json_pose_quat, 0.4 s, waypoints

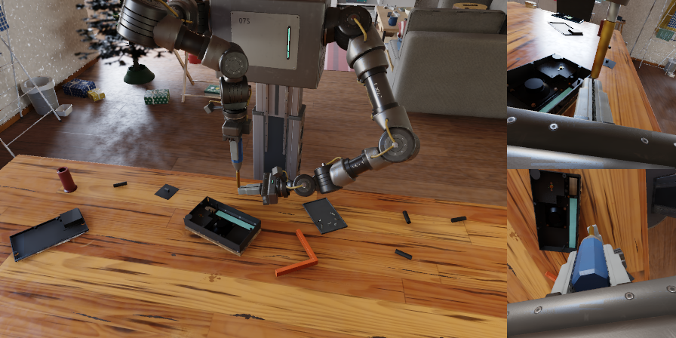R 381 -20 254, 0 0 -100, -100 -6 0, 34. L 379 -10 99, 17 -97 -17, -98 -17 0, 2. Base. Camera 1221 291 892, -75 -23 -62, -28 96 -2
{"right": {"position": [0.381, -0.020, 0.254], "rotation": [0.001, 0.728, -0.685, 0.002], "gripper": 0.034}, "left": {"position": [0.379, -0.010, 0.099], "rotation": [0.413, 0.585, -0.492, 0.495], "gripper": 0.002}, "base": [0.000, 0.000, 0.000]}

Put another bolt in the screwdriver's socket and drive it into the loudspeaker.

{"right": {"rotation": [0.002, 0.790, -0.613, 0.001], "gripper": 0.000}, "left": {"position": [0.379, -0.010, 0.100], "rotation": [0.414, 0.584, -0.491, 0.496], "gripper": 0.000}}
